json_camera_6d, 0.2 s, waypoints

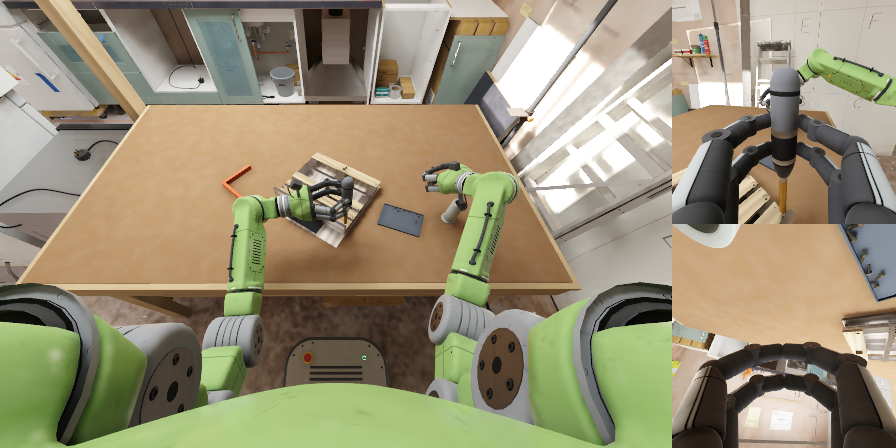R 317 -160 754, -16 -33 93, -91 41 -1, 0, tips 18 -6 129, 18 5 129, -18 6 129, -18 -6 130. L 25 -72 635, 98 -15 9, 18 84 -51, 23, tips 18 20 145, 18 -19 145, -18 -19 145, -18 20 146. Base. Head 0 58. Camera 1452, 0 -53 -85
{"right": {"position": [0.317, -0.160, 0.754], "rotation": [0.376, 0.850, 0.369, -0.913, 0.409, -0.010], "gripper": 0.000, "thumb": [0.018, -0.006, 0.129], "index": [0.018, 0.005, 0.129], "middle": [-0.018, 0.006, 0.129], "ring": [-0.018, -0.006, 0.130]}, "left": {"position": [0.025, -0.072, 0.635], "rotation": [0.001, -0.515, -0.857, 0.179, 0.844, -0.507], "gripper": 0.023, "thumb": [0.018, 0.020, 0.145], "index": [0.018, -0.019, 0.145], "middle": [-0.018, -0.019, 0.145], "ring": [-0.018, 0.020, 0.146]}, "base": [0.000, 0.000, 0.000], "head": [0.000, 1.011]}

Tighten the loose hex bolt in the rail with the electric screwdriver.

{"right": {"position": [0.320, -0.154, 0.774], "rotation": [0.383, 0.882, 0.273, -0.923, 0.373, 0.090], "gripper": 0.000, "thumb": [0.018, 0.000, 0.126], "index": [0.018, -0.005, 0.123], "middle": [-0.018, -0.004, 0.123], "ring": [-0.018, 0.004, 0.123]}, "left": {"position": [0.025, -0.070, 0.638], "rotation": [0.003, -0.517, -0.856, 0.176, 0.843, -0.508], "gripper": 0.008, "thumb": [0.018, -0.010, 0.131], "index": [0.017, 0.023, 0.119], "middle": [-0.018, 0.024, 0.117], "ring": [-0.018, -0.023, 0.120]}, "base": [0.000, 0.000, 0.000], "head": [0.000, 1.011]}
